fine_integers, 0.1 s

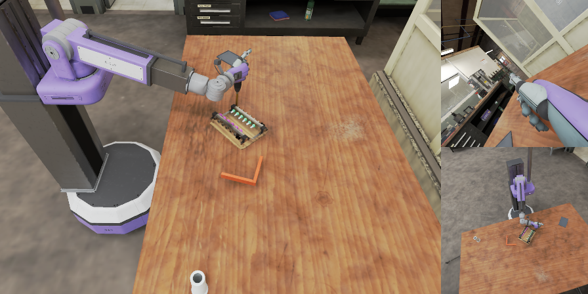R 701 64 982, -13 99 -9, 99 14 1, 0, tips 65 95 80, 22 31 63, 5 28 63, -11 29 67, -27 37 72. Base. Camera 653 -1021 1655, -1 66 -75, 100 2 0
70133,6449,98227,-11611,-13503,-10797,0,6451,9519,7973,2206,3063,6250,533,2771,6338,-1095,2913,6741,-2740,3679,7249,0,0,0

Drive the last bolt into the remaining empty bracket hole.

70136,6447,98165,-11582,-13456,-10817,0,6358,9600,7928,2167,3195,5989,510,3038,5687,-1155,3033,6154,-2761,3596,6918,3,23,0
